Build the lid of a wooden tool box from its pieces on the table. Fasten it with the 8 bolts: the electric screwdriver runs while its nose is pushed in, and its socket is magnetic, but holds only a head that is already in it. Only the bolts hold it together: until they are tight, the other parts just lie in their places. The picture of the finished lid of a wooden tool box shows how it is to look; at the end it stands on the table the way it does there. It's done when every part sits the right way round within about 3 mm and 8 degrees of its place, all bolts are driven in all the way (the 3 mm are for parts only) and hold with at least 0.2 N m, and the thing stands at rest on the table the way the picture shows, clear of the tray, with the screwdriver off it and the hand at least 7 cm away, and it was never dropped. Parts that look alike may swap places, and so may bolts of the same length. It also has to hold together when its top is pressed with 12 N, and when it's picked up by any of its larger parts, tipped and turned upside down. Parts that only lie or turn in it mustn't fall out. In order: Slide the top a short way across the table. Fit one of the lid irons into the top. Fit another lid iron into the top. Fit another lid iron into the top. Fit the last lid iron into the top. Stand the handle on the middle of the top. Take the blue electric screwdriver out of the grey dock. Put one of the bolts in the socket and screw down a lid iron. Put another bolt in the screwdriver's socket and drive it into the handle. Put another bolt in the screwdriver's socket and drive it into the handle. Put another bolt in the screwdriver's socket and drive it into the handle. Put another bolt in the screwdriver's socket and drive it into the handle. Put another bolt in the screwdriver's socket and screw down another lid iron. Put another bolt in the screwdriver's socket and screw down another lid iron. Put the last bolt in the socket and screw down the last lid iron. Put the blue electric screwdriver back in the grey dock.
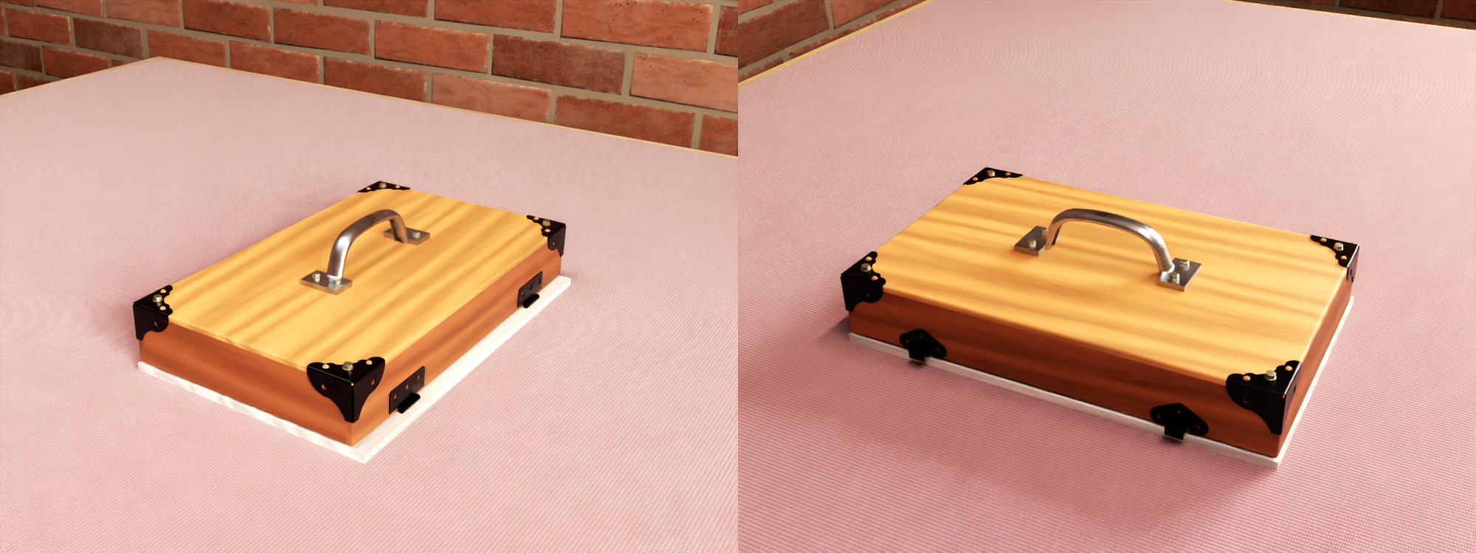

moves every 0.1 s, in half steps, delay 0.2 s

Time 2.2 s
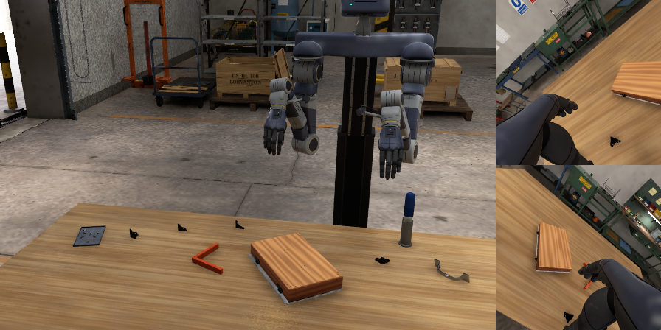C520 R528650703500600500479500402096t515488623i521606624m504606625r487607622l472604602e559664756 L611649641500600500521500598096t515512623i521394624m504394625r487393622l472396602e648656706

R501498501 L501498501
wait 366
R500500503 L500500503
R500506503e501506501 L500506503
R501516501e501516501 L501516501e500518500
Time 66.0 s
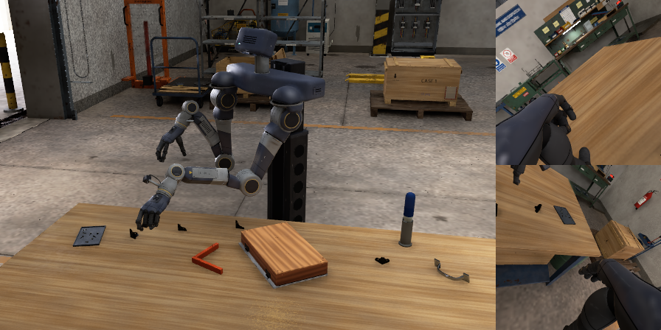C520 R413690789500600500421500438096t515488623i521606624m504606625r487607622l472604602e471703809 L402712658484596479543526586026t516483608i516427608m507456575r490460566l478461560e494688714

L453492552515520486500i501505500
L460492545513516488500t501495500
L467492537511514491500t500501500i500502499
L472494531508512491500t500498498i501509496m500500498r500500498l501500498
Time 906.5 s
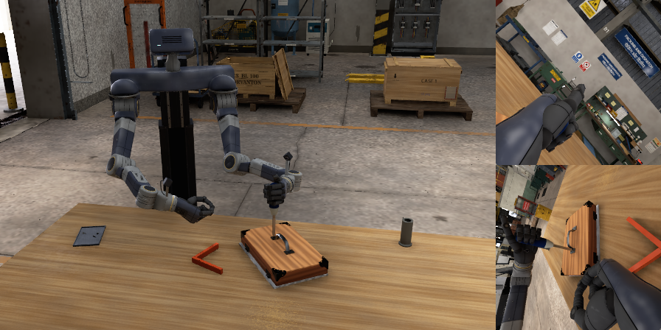C520 R465691666574506567555552435000t517541606i519550608m506545564r490542557l478541552e371674717 L507666642411492456455515588000t564404580i522463573m505465574r489466572l471455576e486681743

R479498508480486514500t501500499i500502498m500499507l501498505 L495472503
R477500511478484515500t500495501i499507500m500497507r500498506l501499504 L492470503
R475500513476484518500t500494501i499508500m500499507r500499505 L489466506500500500500
R474500514473482519500m500499503r500499505l500500502 L485466508
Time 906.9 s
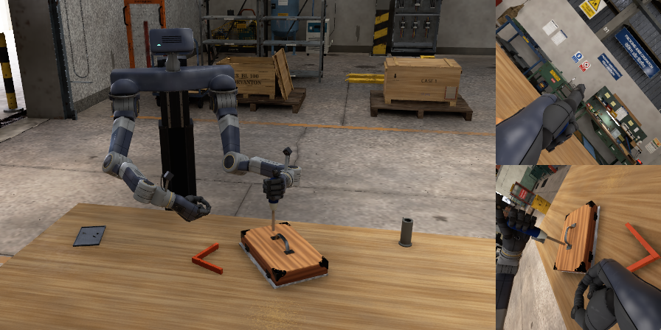C520 R459693668564526572556548433000t518540605i519555607m506543571r490541563l479540556e368671715 L505660642411492456455514588000t564404580i522463573m505465574r489466572l471455576e485681742

R474500514473482519500t500496500i499504500m500501502r500500502 L476468508500502500500
R474500514473482519500r500500501l500500502 L468470512
R473500516473482519500t500497500i500502500 L461470514500502500500
R473502516474482517500l500500501 L458472514499502501500
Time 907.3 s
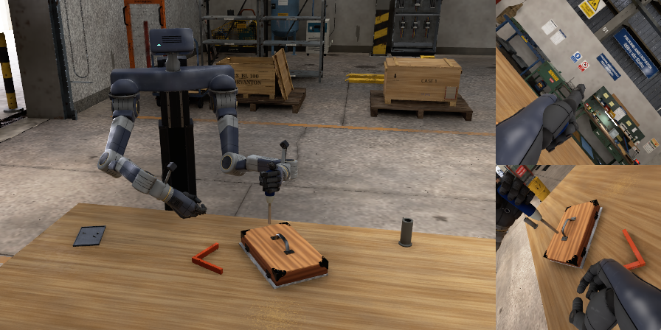C520 R454694670551546573559543431001t517535606i518560607m506543574r490540566l478540558e365668713 L501655644410492457456514589000t564404580i522463573m505465574r489466572l471455576e482682743

R471502517474482517500 L457472515
R468504517473482519500 L458472517500502500500
R468506517473482519500l501499501e474488496 L458472517500504500500
R467506519474484517500 L457470515
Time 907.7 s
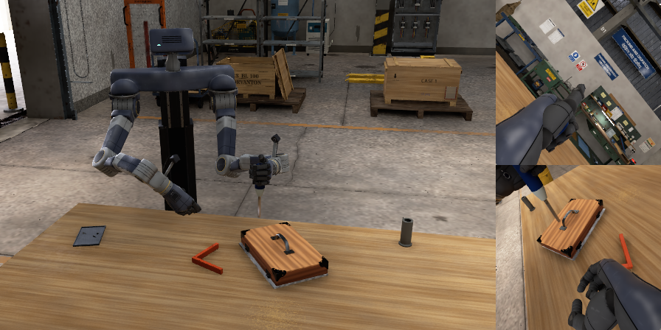C520 R447695673534566567562537431004t517533606i518561607m506544574r490540566l478540559e360667713 L492649646410490458457513589000t564404580i522463573m505465574r489466572l471455576e477685745

R467506519474484517500 L457470515499502501500
R469508520473482519500 L455472514
R466508520473482519500 L457472515500502500500
R463510521473482516500 L457472515500504500500
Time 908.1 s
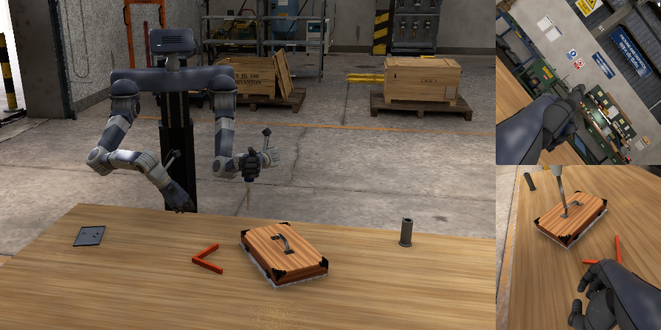C520 R440698676516582555567532432004t517533606i518561607m506544574r490540566l479539560e354665713 L483643649409489459458513590000t564404580i522463573m505465574r489466572l471455576e472687747

R459512522473482516500 L457470515i500499494
R453516522473480516500 L457470515499502501500
R449518521474480514500 L457470515499502501500
R445520523475480513500e456506522 L457472515
